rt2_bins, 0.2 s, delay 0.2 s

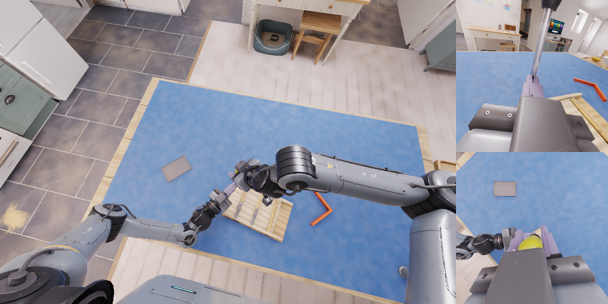R 378 15 330, 28 41 -87, 84 -54 1, 37. L 364 8 156, 84 -53 -8, -53 -85 0, 2. Base. Camera 215 12 931, 35 8 -93, 21 -98 0

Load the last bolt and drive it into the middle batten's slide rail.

0 128 128 128 128 128 128 255 128 128 129 128 128 128 254 128 128 128
